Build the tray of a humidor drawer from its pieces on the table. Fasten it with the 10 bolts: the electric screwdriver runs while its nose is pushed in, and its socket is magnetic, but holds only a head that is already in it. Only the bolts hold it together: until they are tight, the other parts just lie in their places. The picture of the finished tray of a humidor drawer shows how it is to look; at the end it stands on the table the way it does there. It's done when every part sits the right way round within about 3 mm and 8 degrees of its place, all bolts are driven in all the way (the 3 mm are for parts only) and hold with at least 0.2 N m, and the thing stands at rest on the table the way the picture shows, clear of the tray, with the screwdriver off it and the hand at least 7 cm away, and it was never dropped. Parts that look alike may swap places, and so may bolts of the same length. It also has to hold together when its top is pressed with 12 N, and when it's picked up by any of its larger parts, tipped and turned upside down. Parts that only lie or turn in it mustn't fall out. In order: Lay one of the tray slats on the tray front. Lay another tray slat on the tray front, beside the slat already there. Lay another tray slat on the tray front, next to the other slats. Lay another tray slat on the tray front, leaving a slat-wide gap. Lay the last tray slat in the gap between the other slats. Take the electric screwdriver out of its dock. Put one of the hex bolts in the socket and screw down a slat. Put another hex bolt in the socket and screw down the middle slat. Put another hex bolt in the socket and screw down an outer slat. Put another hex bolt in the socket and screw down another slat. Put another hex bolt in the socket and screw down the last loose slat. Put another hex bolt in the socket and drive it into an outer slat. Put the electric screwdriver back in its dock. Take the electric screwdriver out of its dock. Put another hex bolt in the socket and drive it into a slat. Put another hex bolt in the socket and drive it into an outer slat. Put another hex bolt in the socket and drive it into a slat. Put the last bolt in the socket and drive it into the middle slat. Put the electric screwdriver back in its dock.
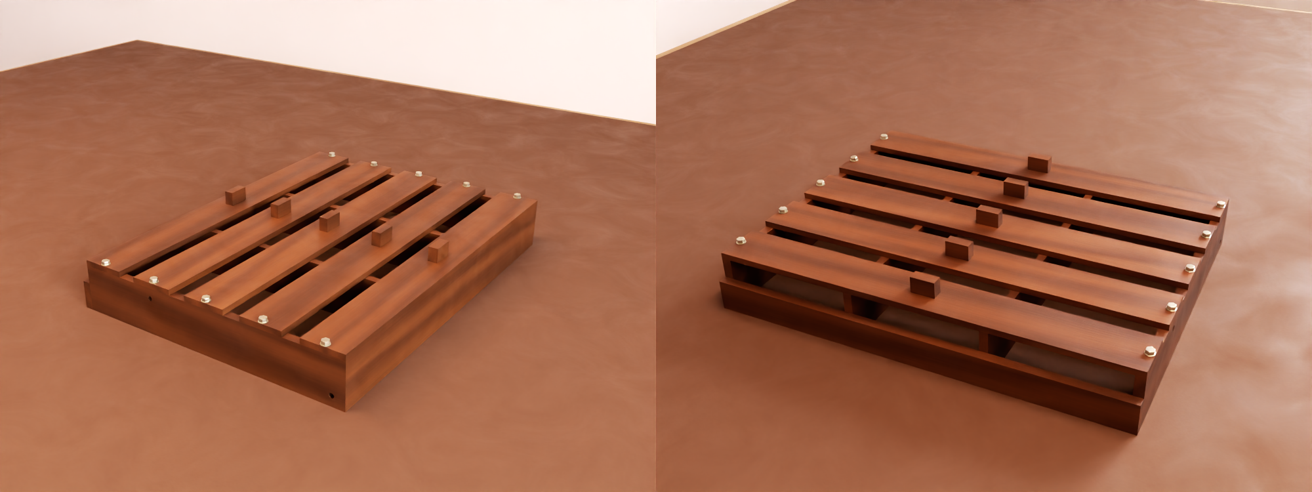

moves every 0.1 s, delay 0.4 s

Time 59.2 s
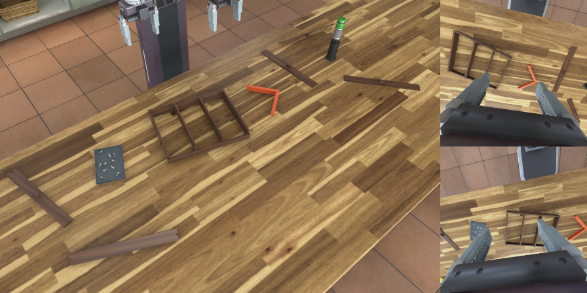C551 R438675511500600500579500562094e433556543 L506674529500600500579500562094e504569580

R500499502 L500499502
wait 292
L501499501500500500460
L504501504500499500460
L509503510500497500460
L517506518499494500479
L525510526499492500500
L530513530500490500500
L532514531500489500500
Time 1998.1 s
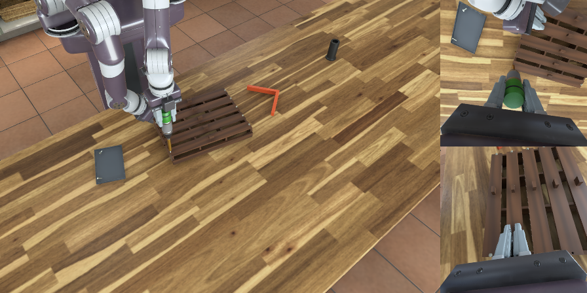C551 R454741484558574535552500414008e424629460 L460705445498600503586500551033e460600493

hold
hold
hold
hold
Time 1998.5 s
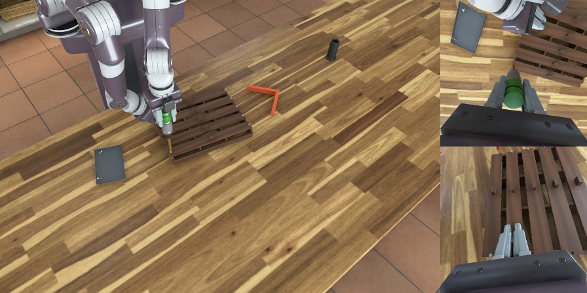C551 R454741484558574535552500414008e424629460 L460705445498600503586500551033e460600493

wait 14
L500499501
L499498501
L499496501
L500492501
L501489500
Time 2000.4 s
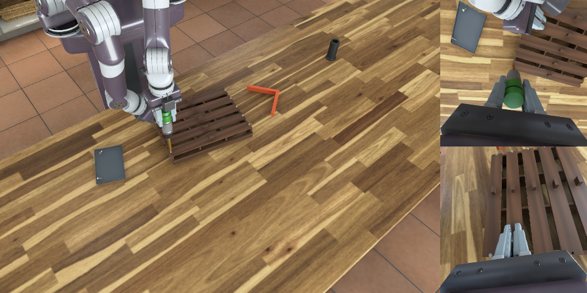C551 R454741484558574535552500414008e424629460 L460705445498600503586500551033e460600493

L501489500
L500490500
L500493500
L501495500
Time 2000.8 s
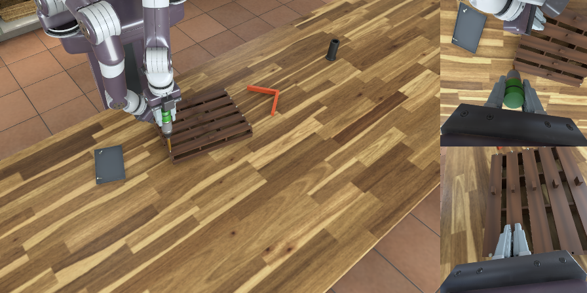C551 R454741484558574535552500414008e424629460 L460703445498600503586500551033e460599494

hold
L500498501
hold
hold
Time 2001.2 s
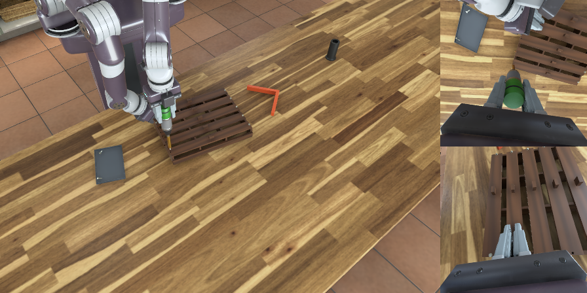C551 R454741484558574535552500414008e424629460 L460700444498600503586500551033e460597495

hold
hold
hold
hold
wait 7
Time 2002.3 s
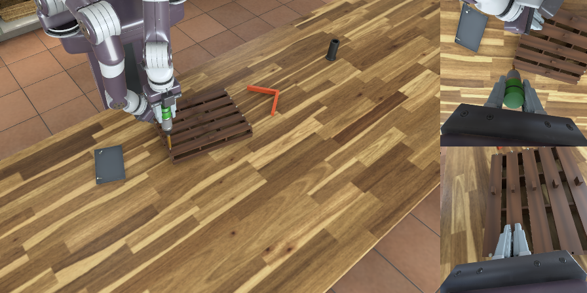C551 R454741484558574535552500414008e424629460 L460700444498600503586500551033e460597495

hold
hold
hold
hold
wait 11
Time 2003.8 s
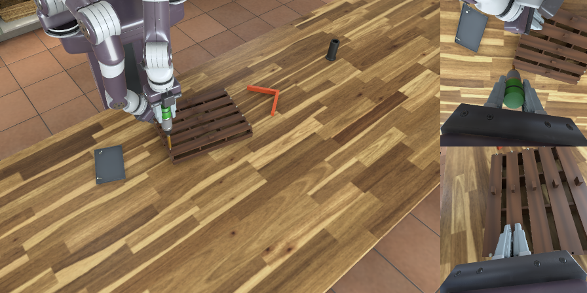C551 R454741484558574535552500414008e424629460 L460700444498600503586500551033e460597495

hold
hold
hold
hold
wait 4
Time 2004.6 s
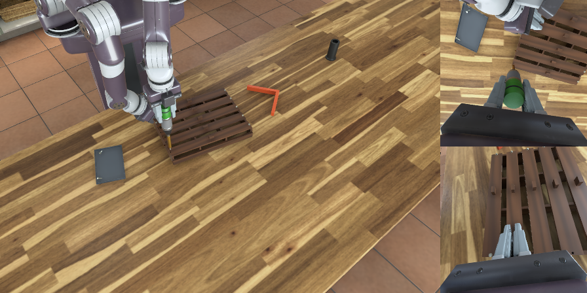C551 R454741484558574535552500414008e424629460 L460700444498600503586500551033e460597495

hold
hold
hold
hold
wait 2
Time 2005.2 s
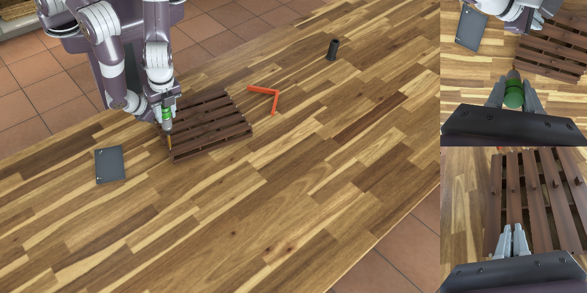C551 R454741484558574535552500414008e424629460 L460700444498600503586500551033e460597495

hold
hold
hold
hold
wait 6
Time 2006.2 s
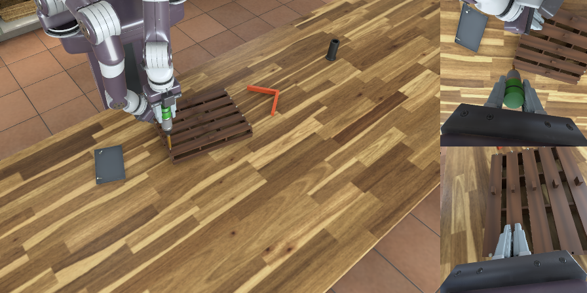C551 R454741484558574535552500414008e424629460 L460700444498600503586500551033e460597495

hold
hold
hold
hold
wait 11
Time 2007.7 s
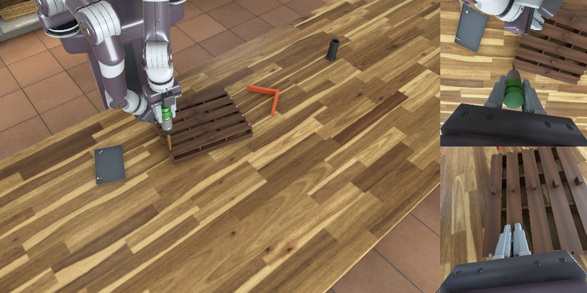C551 R454741484558574535552500414008e424629460 L460700444498600503586500551033e460597495

hold
hold
hold
hold
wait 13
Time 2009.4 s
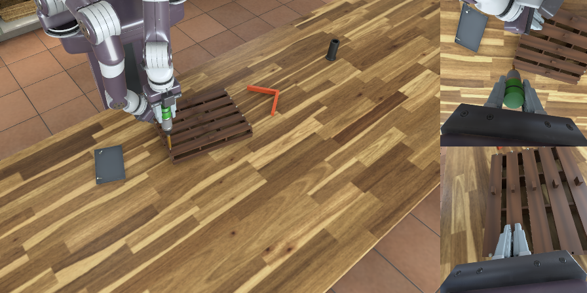C551 R454741484558574535552500414008e424629460 L460700444498600503586500551033e460597495

hold
hold
hold
hold
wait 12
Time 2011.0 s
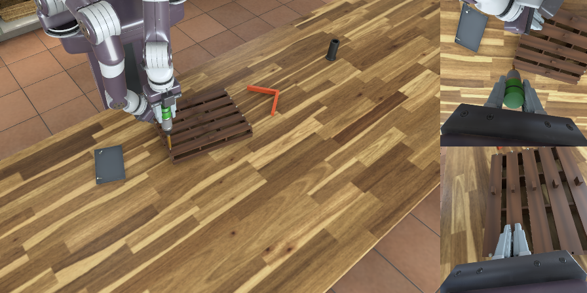C551 R454741484558574535552500414008e424629460 L460700444498600503586500551033e460597495

hold
hold
hold
hold
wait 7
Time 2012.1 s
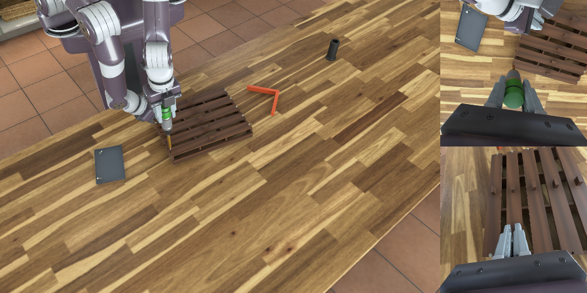C551 R454741484558574535552500414008e424629460 L460700444498600503586500551033e460597495

hold
hold
hold
hold
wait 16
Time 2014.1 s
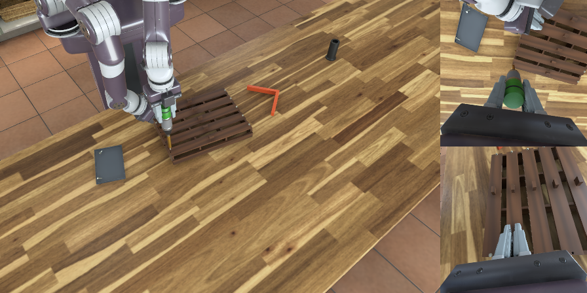C551 R454741484558574535552500414008e424629460 L460700444498600503586500551033e460597495

hold
hold
hold
hold
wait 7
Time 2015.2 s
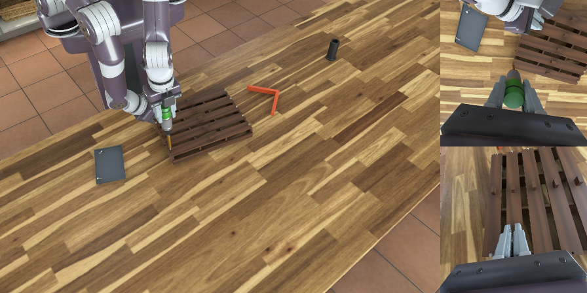C551 R454741484558574535552500414008e424629460 L460700444498600503586500551033e460597495

hold
hold
hold
hold
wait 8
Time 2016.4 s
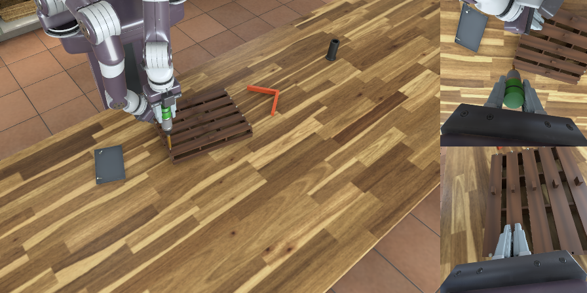C551 R454741484558574535552500414008e424629460 L460700444498600503586500551033e460597495

hold
hold
hold
hold
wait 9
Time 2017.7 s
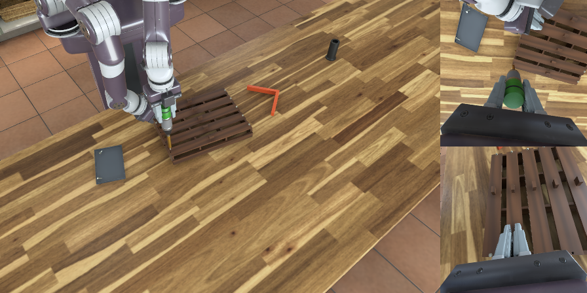C551 R454741484558574535552500414008e424629460 L460700444498600503586500551033e460597495

hold
hold
hold
hold
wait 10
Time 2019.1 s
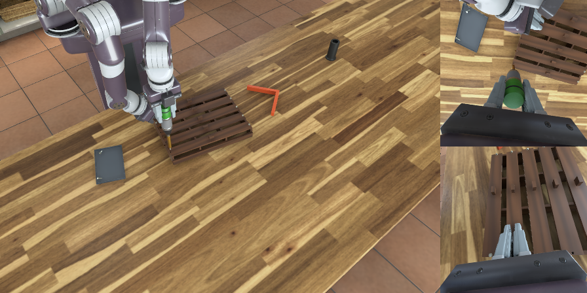C551 R454741484558574535552500414008e424629460 L460700444498600503586500551033e460597495

hold
hold
hold
hold
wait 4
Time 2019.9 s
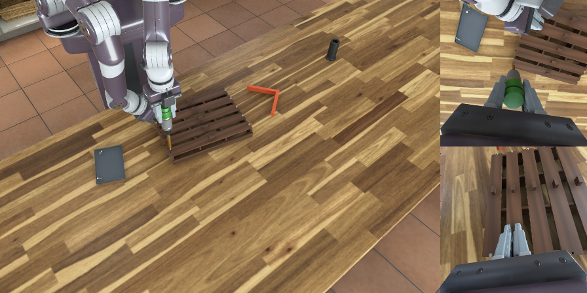C551 R454741484558574535552500414008e424629460 L460700444498600503586500551033e460597495

hold
hold
hold
hold
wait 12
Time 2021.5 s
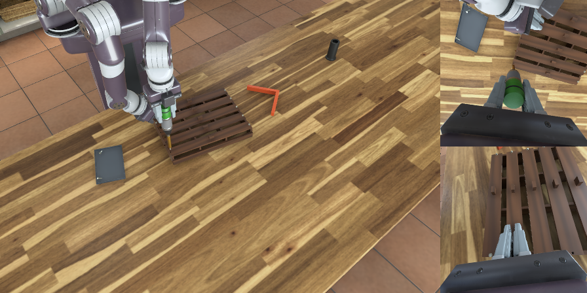C551 R454741484558574535552500414008e424629460 L460700444498600503586500551033e460597495

hold
hold
hold
hold
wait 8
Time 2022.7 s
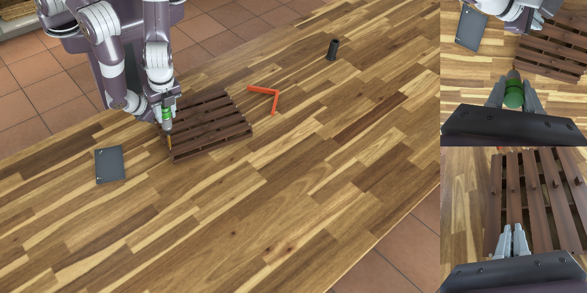C551 R454741484558574535552500414008e424629460 L460700444498600503586500551033e460597495

hold
hold
hold
hold
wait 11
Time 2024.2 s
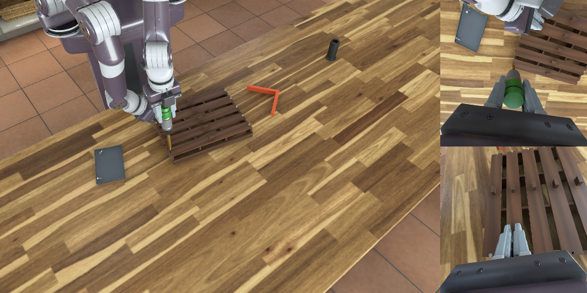C551 R454741484558574535552500414008e424629460 L460700444498600503586500551033e460597495

hold
hold
hold
hold
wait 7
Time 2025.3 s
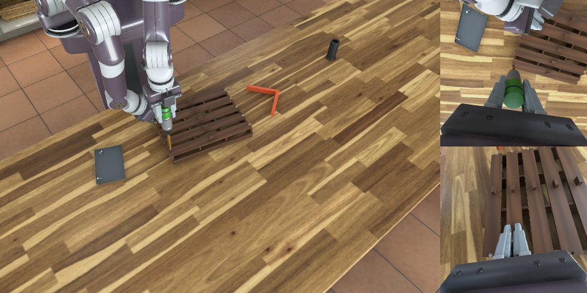C551 R454741484558574535552500414008e424629460 L460700444498600503586500551033e460597495

hold
hold
hold
hold
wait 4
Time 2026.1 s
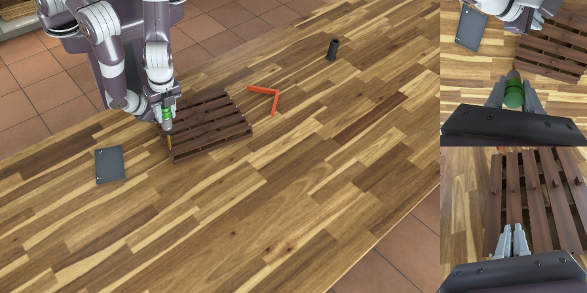C551 R454741484558574535552500414008e424629460 L460700444498600503586500551033e460597495

hold
hold
hold
hold
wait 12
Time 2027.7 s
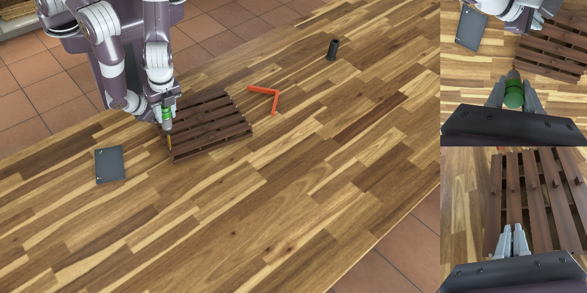C551 R454741484558574535552500414008e424629460 L460700444498600503586500551033e460597495

hold
hold
hold
hold
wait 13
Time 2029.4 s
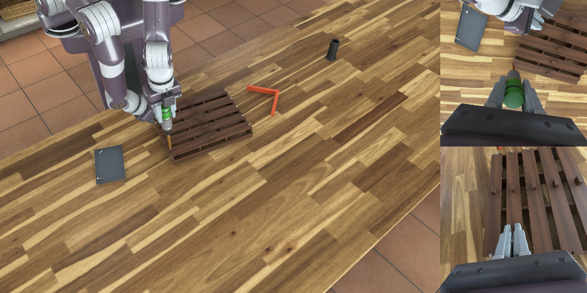C551 R454741484558574535552500414008e424629460 L460700444498600503586500551033e460597495

hold
hold
hold
hold
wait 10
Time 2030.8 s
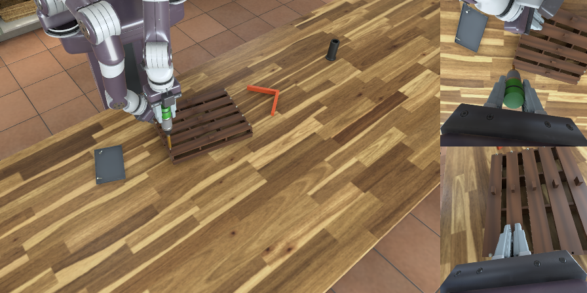C551 R454741484558574535552500414008e424629460 L460700444498600503586500551033e460597495

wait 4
L500499501
R500501501 L500501502
L500503502
L499504503
L499505503
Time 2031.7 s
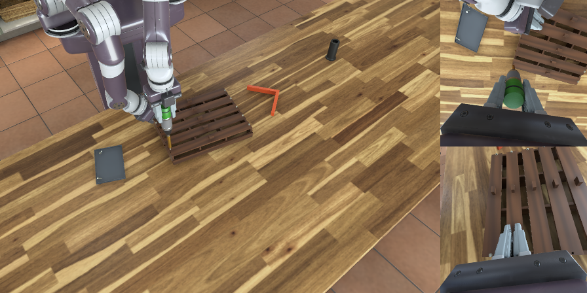C551 R454741484558574535552500414008e424629460 L460700444498600503586500551033e460597495

L499505503
L500503502
L500501501
hold
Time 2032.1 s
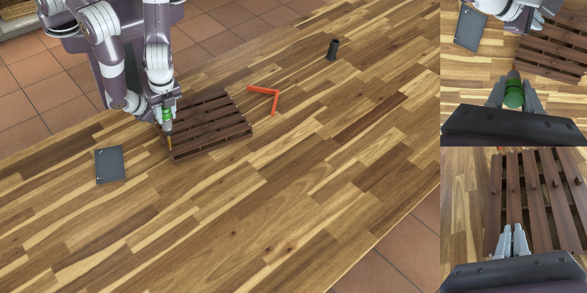C551 R454741484558574535552500414008e424629460 L460701445498600503586500551033e460598494

hold
hold
hold
hold
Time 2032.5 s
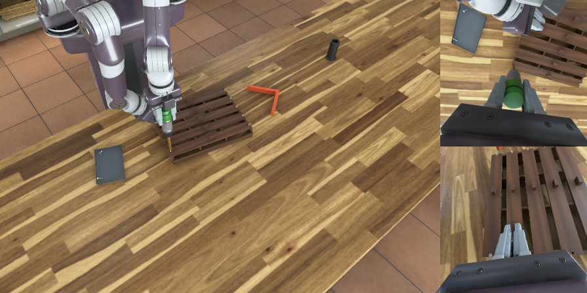C551 R454741484558574535552500414008e424629460 L460704445498600503586500551033e460599494

hold
hold
hold
hold
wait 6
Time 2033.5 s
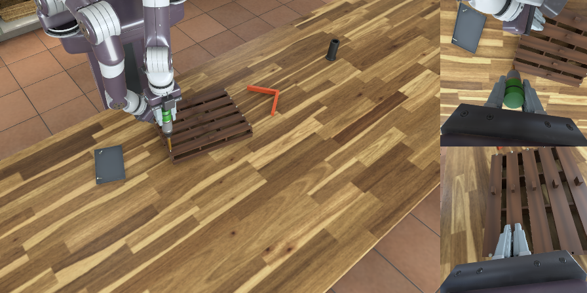C551 R454741484558574535552500414008e424629460 L460704445498600503586500551033e460599494

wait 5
L500500501
L500502501
L500502500
hold
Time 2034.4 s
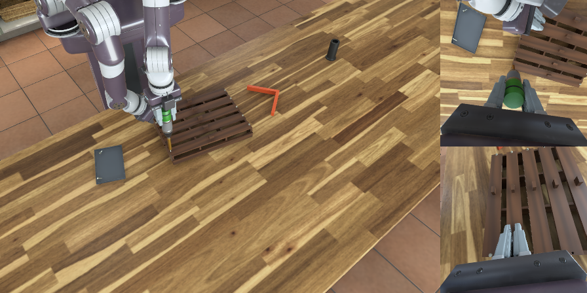C551 R454741484558574535552500414008e424629460 L460704445498600503586500551033e460599494

hold
hold
hold
hold
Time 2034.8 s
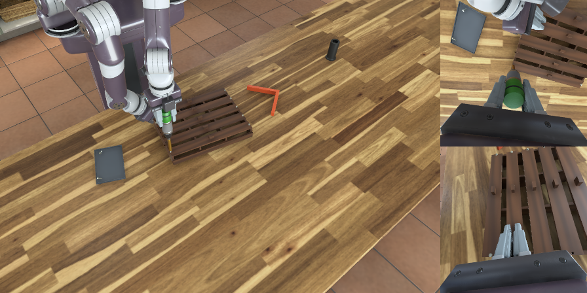C551 R454741484558574535552500414008e424629460 L460705445498600503586500551033e460600493

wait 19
L500499502
hold
L501500500
L501501499
L501501499
L501500499
L501499499
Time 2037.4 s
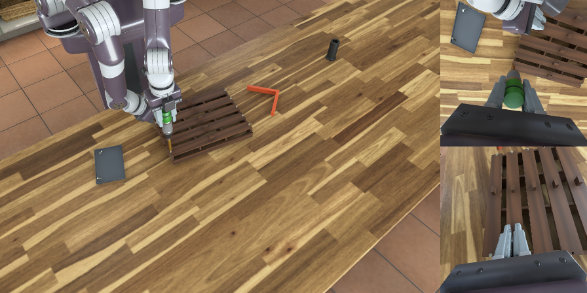C551 R454741484558574535552500414008e424629460 L460705445498600503586500551033e460600493

hold
L501499500
L500499501498500499500
hold
